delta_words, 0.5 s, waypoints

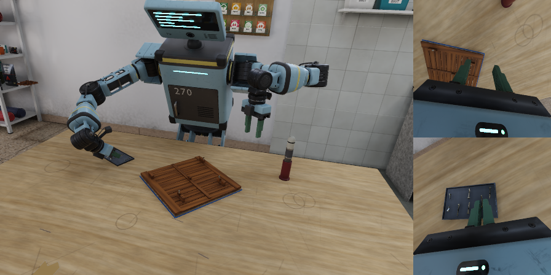R -397 607 1104, 39 68 62, 85 -1 -52, 6. L 201 402 965, 0 100 -1, 58 0 -82, 50. Base. Camera 646, 2 41 91, 100 -4 0

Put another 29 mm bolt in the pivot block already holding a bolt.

R right 113 up 13 away 9 tipnear 23 ccw 20 tipleft 9 close 6 L right 0 B500500500
